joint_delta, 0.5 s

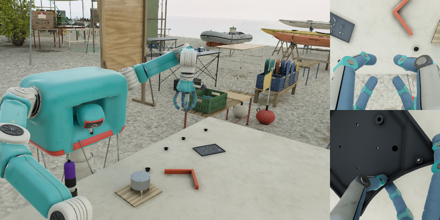R joints 79 52 -90 43 -90 90 136, 548 -510 66, -24 -29 -93, 58 72 -38, 0, tips 0 -4 122, 85 0 117, 0 7 122, -85 0 116. L joints 108 82 -83 116 -65 91 12, 390 290 287, 0 0 -100, 71 -71 0, 39, tips 0 26 123, 26 0 123, 0 -26 123, -26 0 123. Torso joints 380. Base. Camera 1049 -732 675, -57 76 -32, 79 61 5

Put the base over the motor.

R527534505551502522481500t500528473i494500503m500463462r506500503 L501499500500500502502501t500501500i500500500m500500500r500500500 B500500500
